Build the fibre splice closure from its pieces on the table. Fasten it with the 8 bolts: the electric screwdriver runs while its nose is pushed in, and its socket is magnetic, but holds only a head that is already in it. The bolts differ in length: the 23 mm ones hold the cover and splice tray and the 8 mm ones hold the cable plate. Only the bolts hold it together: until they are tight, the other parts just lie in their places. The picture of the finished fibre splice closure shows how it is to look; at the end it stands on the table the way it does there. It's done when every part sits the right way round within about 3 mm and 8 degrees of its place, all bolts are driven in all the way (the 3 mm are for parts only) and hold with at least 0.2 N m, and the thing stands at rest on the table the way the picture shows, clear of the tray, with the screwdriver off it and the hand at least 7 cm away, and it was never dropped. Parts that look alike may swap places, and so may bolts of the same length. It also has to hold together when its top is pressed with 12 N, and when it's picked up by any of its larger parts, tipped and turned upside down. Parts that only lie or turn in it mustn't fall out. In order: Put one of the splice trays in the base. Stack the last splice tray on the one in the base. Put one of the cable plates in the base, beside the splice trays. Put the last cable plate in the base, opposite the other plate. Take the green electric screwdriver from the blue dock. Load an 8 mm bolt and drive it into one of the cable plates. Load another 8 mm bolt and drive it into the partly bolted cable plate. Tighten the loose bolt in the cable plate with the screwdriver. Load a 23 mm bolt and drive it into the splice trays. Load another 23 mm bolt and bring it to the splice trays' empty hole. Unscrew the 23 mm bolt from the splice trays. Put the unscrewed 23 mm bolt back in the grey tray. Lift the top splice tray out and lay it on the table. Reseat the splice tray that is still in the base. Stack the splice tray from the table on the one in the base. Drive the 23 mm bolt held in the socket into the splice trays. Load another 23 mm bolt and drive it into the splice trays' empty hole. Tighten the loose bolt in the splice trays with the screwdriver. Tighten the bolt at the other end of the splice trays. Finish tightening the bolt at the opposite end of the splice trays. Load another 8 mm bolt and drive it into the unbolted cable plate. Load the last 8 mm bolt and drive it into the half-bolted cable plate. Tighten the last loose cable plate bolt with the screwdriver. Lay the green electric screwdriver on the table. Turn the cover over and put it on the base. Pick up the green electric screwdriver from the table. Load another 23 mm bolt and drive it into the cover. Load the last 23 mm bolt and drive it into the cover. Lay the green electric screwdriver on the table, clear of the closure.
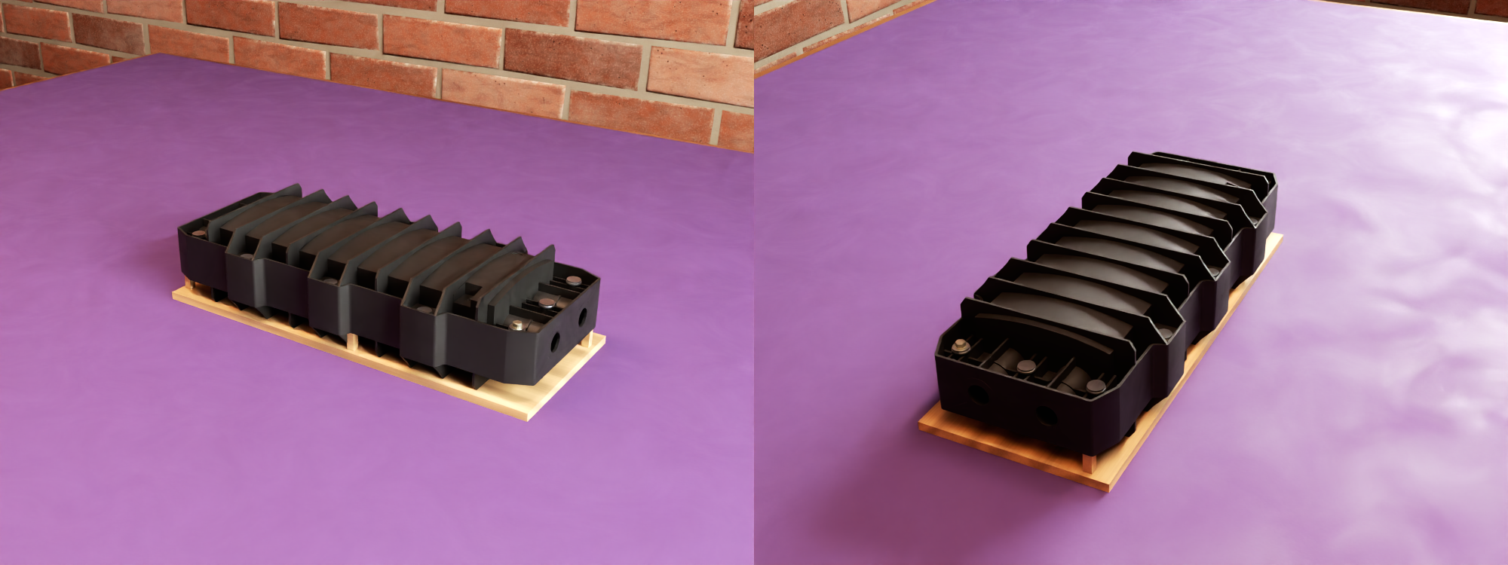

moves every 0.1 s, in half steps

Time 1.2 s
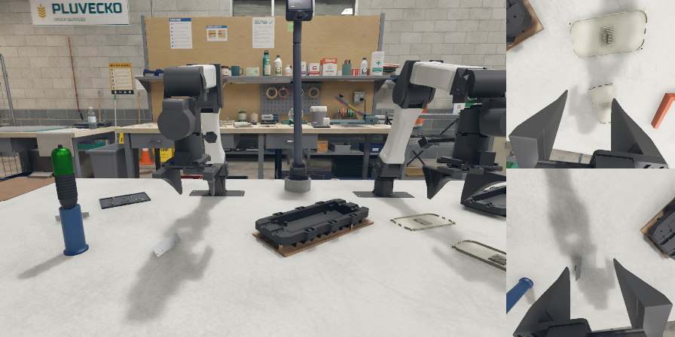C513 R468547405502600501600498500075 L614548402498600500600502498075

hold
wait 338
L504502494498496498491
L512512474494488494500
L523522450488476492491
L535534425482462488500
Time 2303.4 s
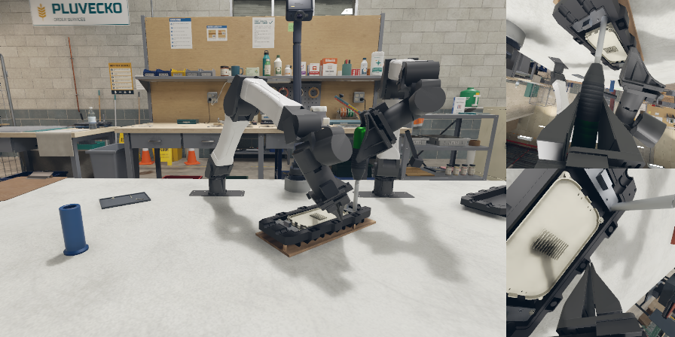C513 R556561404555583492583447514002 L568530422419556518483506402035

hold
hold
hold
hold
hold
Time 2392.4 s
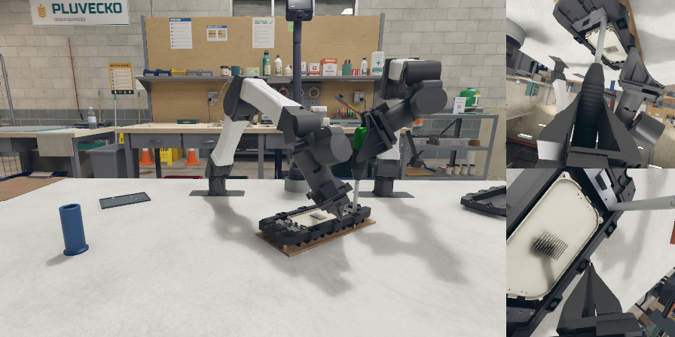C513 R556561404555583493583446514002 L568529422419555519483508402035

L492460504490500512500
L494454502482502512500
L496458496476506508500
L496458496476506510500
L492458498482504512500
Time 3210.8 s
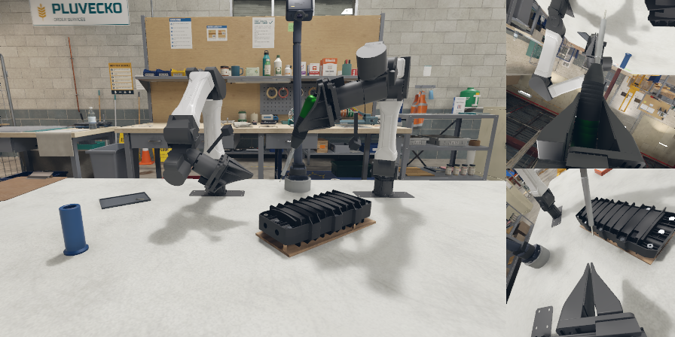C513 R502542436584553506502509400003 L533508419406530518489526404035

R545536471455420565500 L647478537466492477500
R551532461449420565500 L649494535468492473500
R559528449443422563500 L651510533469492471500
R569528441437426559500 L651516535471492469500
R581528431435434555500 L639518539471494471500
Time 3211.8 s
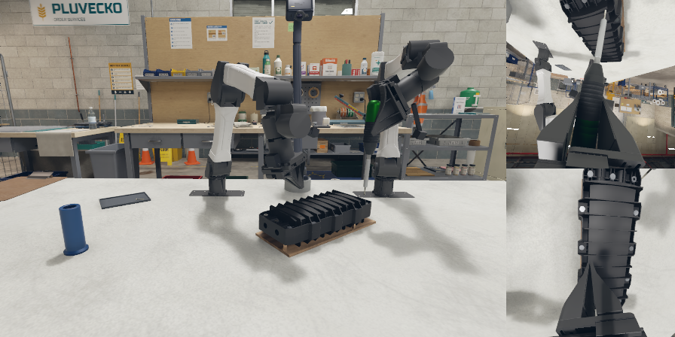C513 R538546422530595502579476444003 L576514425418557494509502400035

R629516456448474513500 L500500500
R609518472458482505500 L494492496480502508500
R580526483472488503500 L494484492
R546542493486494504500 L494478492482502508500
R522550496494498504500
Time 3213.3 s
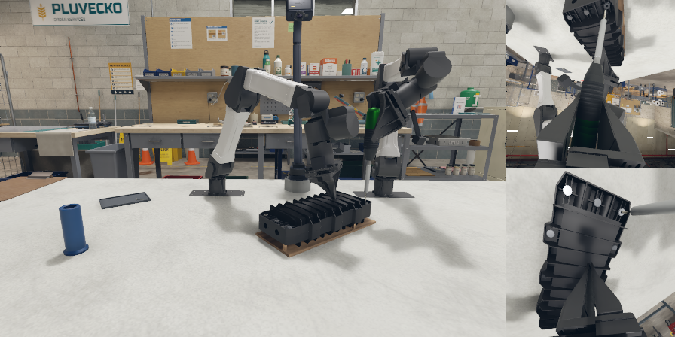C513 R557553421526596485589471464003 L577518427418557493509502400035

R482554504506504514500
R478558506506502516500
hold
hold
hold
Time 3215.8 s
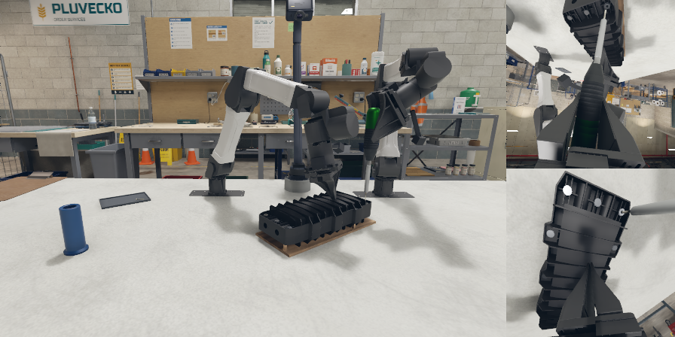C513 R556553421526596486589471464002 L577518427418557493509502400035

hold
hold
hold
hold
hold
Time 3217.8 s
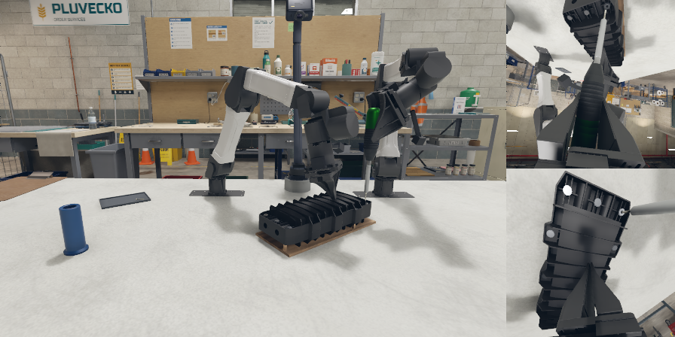C513 R556553421526596486589471464002 L577518427418558493509502400035

hold
hold
hold
hold
hold
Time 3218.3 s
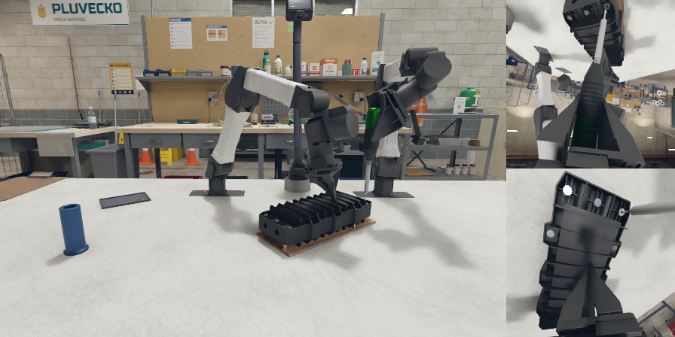C513 R556553421526596486589471464002 L577518427418558493509502400035

hold
hold
hold
hold
hold
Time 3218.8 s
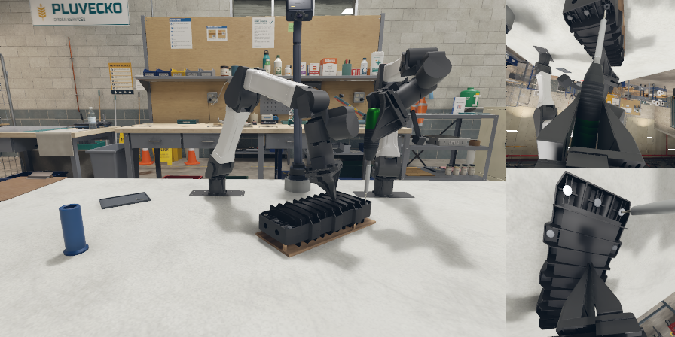C513 R556553421526596485589471464002 L577518427418558493509502400035

hold
hold
hold
hold
hold
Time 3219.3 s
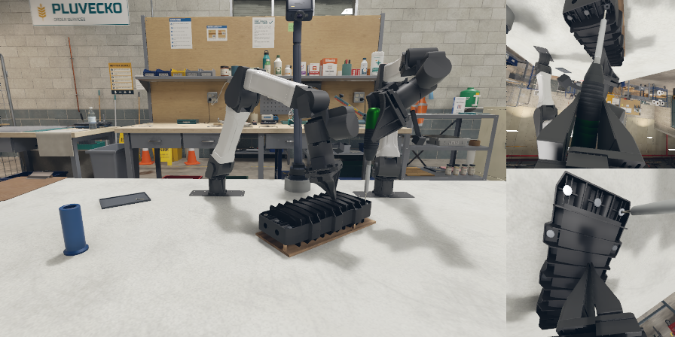C513 R556553421526596485589471464002 L577518427418558493509502400035

hold
hold
hold
hold
hold
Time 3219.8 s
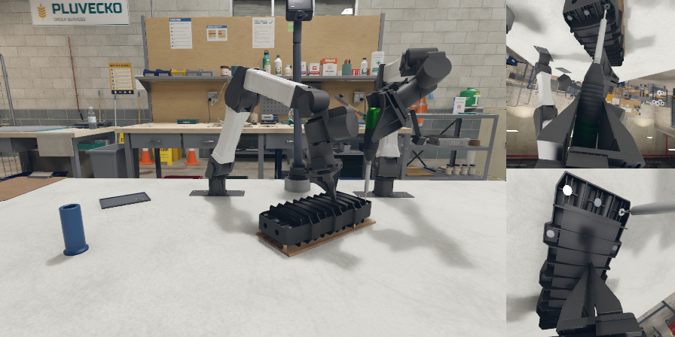C513 R556553421526596485589471464002 L577518427418558493509502400035

hold
hold
hold
hold
hold
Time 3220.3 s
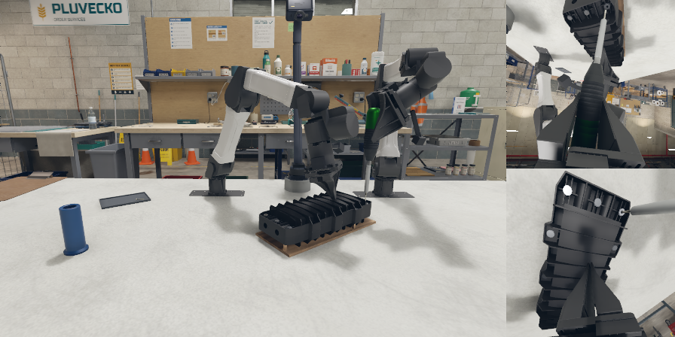C513 R556553421526596485589471464002 L577518427418558493509502400035

hold
hold
hold
hold
hold
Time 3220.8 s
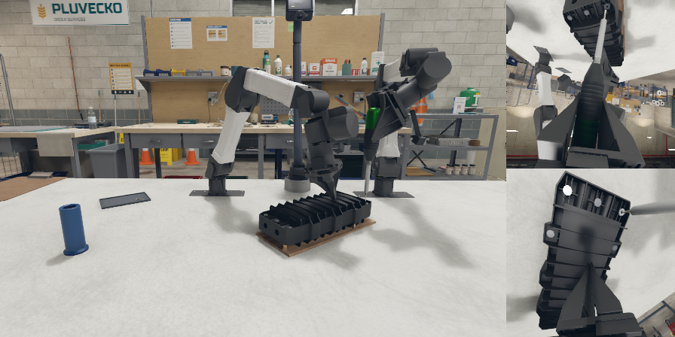C513 R556553421526596485589471464002 L577518427418558493509502400035

hold
hold
hold
hold
hold
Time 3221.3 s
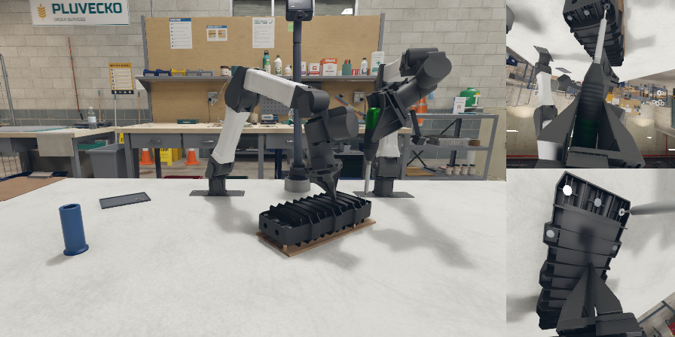C513 R556553421526596485589471464002 L577518427418558493509502400035

hold
hold
hold
hold
hold
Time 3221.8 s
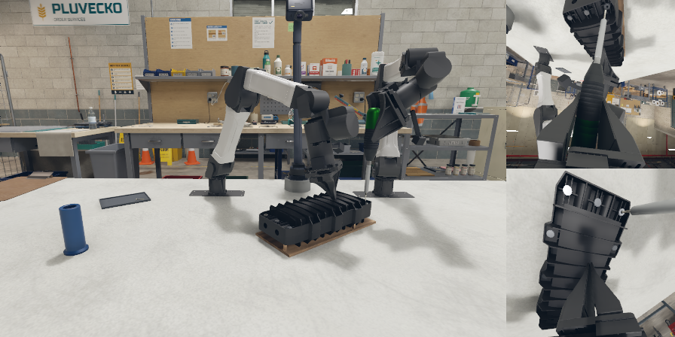C513 R556553421526596485589471464002 L577518427418558493509502400035

hold
hold
hold
hold
hold
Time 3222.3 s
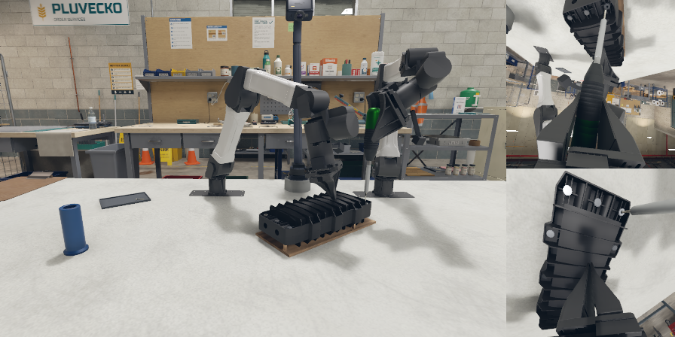C513 R556553421526596485589471464002 L577518427418558493509502400035

hold
hold
hold
hold
hold
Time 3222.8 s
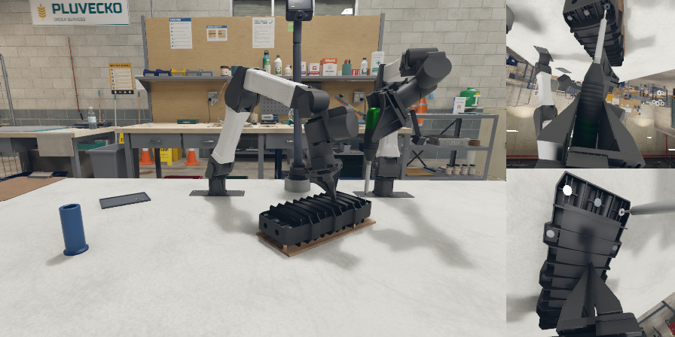C513 R556553421526596485589471464002 L577518427418558493509502400035

hold
hold
hold
hold
L494476490482504506500
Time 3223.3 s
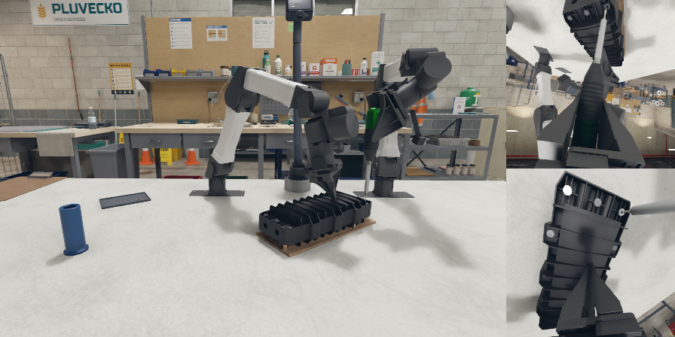C513 R556553421526596485589471464002 L577518427418558493509502400035

L496478488482506504500
L494476488
L488474492486504508500
L486472494490504510500
hold
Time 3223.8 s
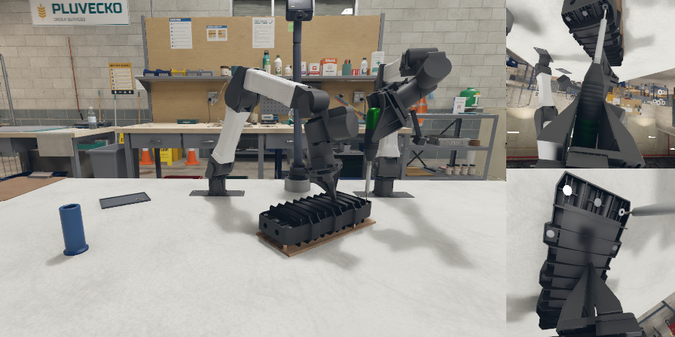C513 R556553421526596485589471464002 L577518427419558494508500400035

hold
hold
hold
hold
hold
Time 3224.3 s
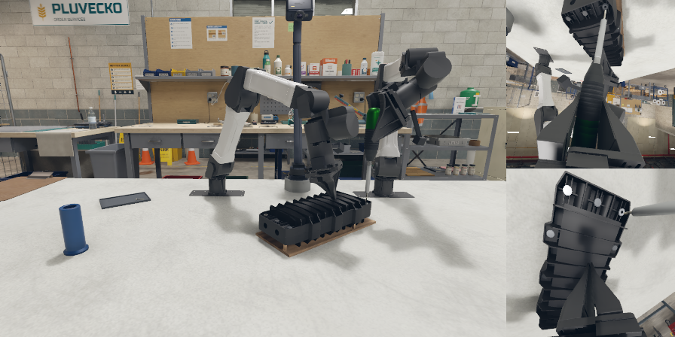C513 R556553421526596485589471464002 L577518427419558494508500400035

hold
hold
hold
hold
hold
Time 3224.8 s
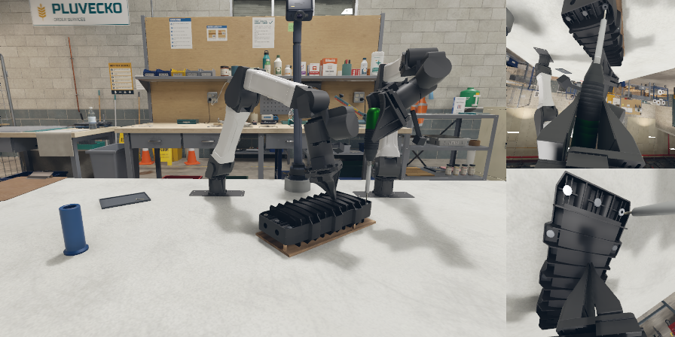C513 R556553421526596485589471464002 L577518427419558494508500400035

hold
hold
hold
hold
hold
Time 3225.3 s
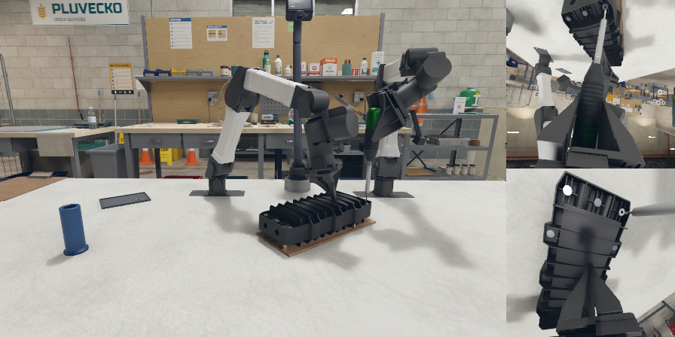C513 R556553421526596485589471464002 L577518427419558494508500400035

hold
hold
hold
hold
hold
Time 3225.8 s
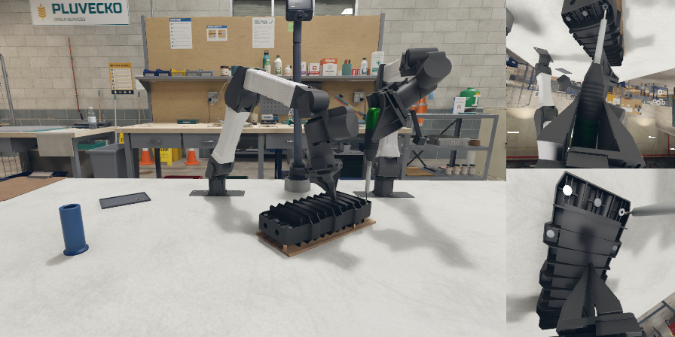C513 R556553421526596485589471464002 L577518427419558494508500400035

hold
hold
hold
hold
hold
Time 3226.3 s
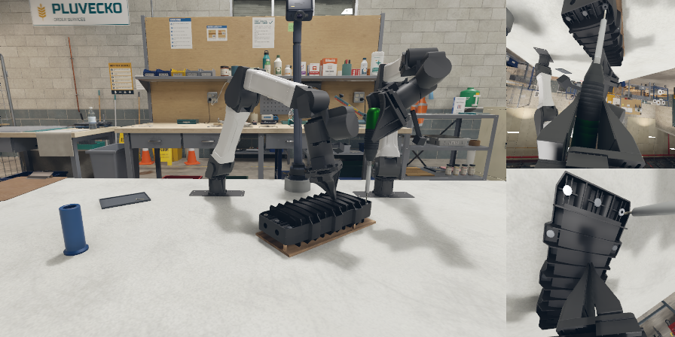C513 R556553421526596485589471464002 L577518427419558494508500400035

hold
hold
hold
hold
hold
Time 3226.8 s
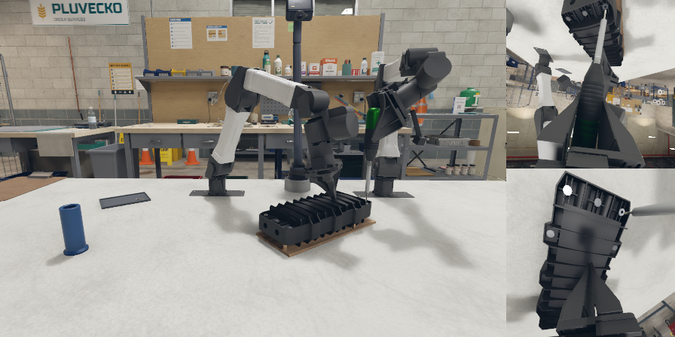C513 R556553421526596485589471464002 L577518427419558494508500400035

hold
hold
hold
hold
hold
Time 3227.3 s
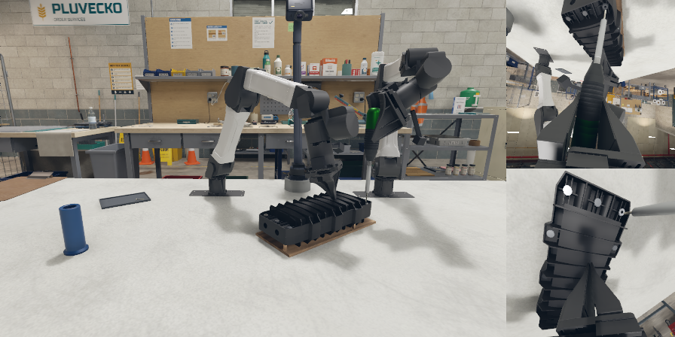C513 R556553421526596485589471464002 L577518427419558494508500400035

hold
hold
hold
hold
hold
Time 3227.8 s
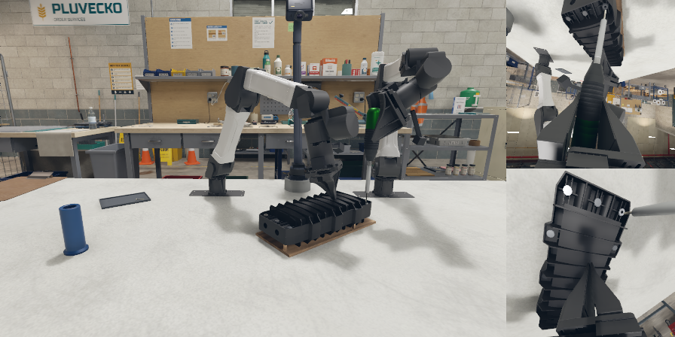C513 R556553421526596485589471464002 L577518427419558494508500400035

hold
L486474492
L484482490494504510500
L484484490496504510500
hold
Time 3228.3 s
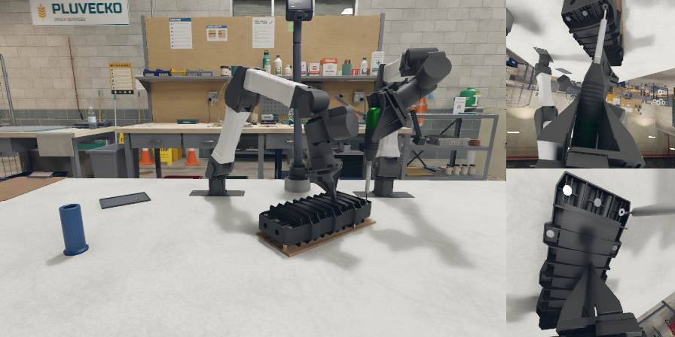C513 R556553421526596485589471464002 L577518427419558494508501400035

hold
hold
hold
hold
hold
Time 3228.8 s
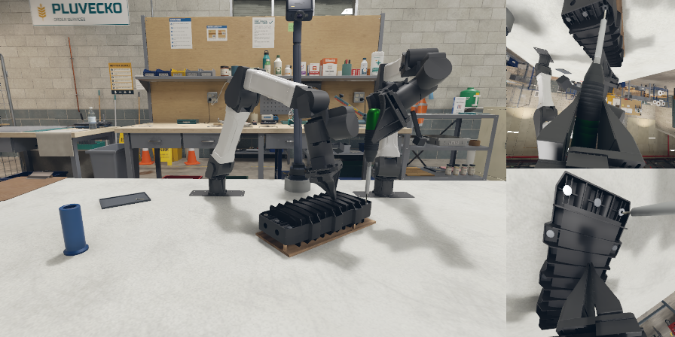C513 R556553421526596485589471464002 L577519427419558494508501400035

hold
hold
hold
hold
hold
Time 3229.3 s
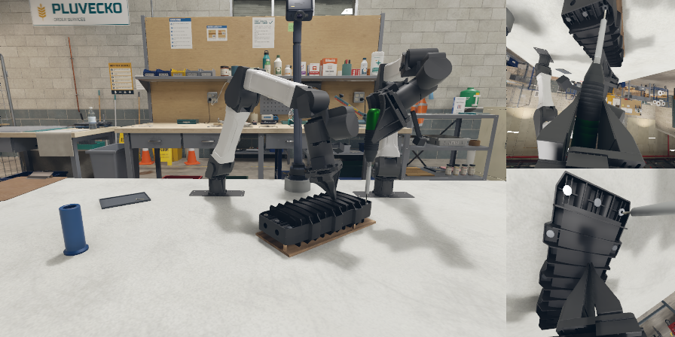C513 R556553421526596485589471464002 L577519427419558494508501400035

hold
hold
hold
hold
hold
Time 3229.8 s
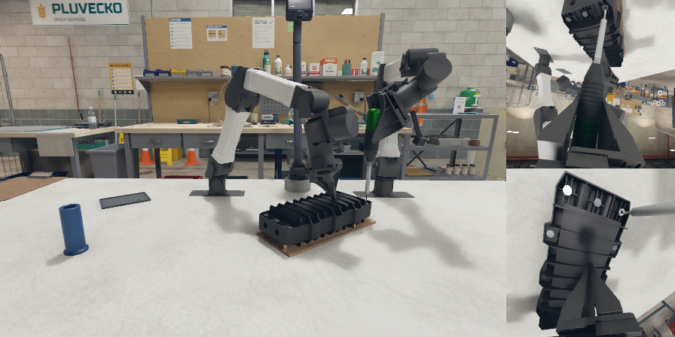C513 R556553421526596485589471464002 L577519427419558494508501400035

hold
hold
hold
hold
hold
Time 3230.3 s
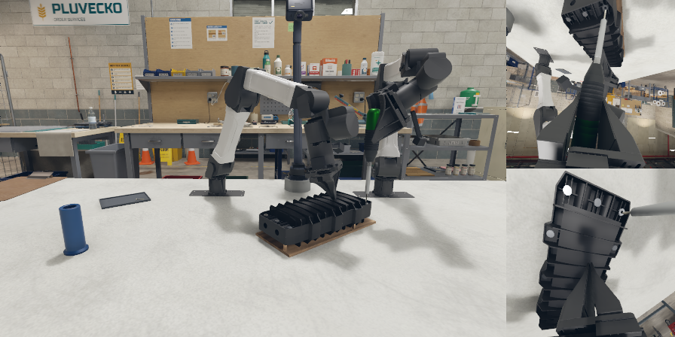C513 R556553421526596485589471464002 L577519427419558494508501400035

hold
hold
hold
hold
hold
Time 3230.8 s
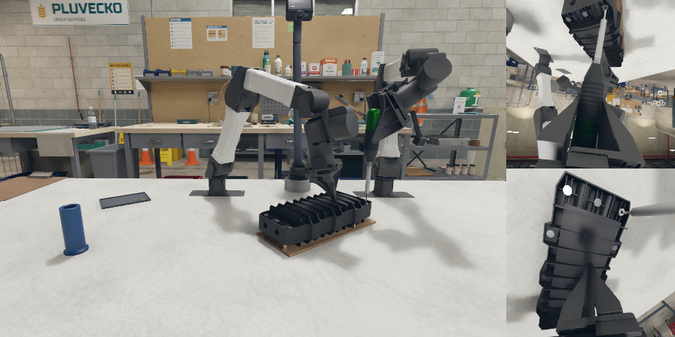C513 R556553421526596485589471464002 L577519427419558494508501400035

hold
hold
hold
hold
hold
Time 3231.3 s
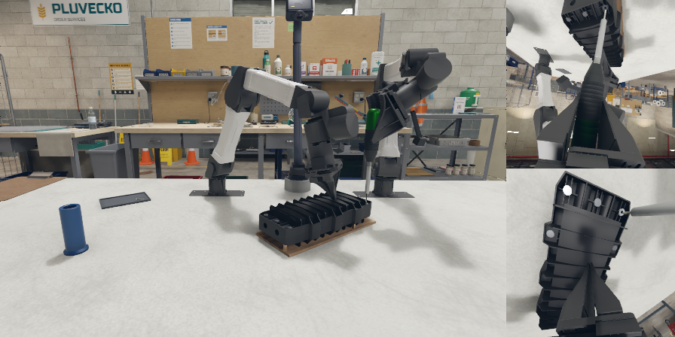C513 R556553421526596485589471464002 L577519427419558494508501400035

hold
hold
hold
hold
hold
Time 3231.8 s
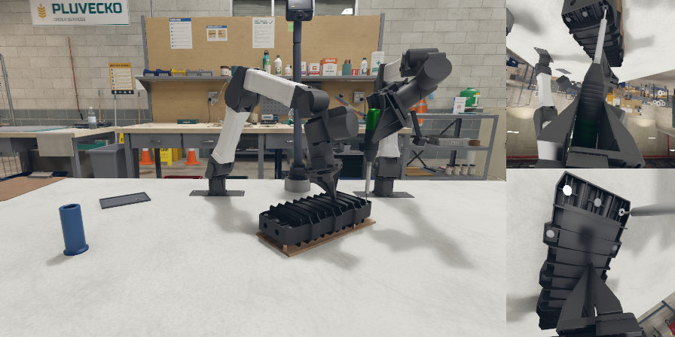C513 R556553421526596485589471464002 L577519427419558494508501400035

hold
hold
hold
hold
L484482490
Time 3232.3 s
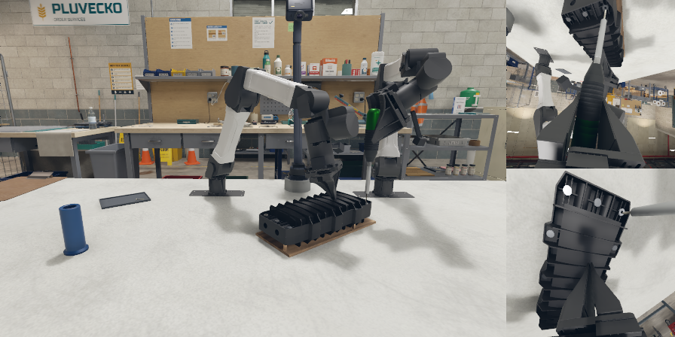C513 R556553421526596485589471464002 L577519427419558494508501400035

L484484490496504510500
L484482490
hold
hold
hold
